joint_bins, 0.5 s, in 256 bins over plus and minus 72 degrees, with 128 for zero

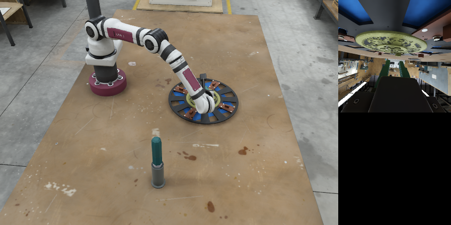R joints 31 76 59 13 113 -1, 436 -44 812, -3 91 -41, -100 -3 0, 26. Camera 385 -996 1563, -7 72 -69, 100 10 0

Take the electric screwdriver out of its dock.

138 104 140 110 115 137 113
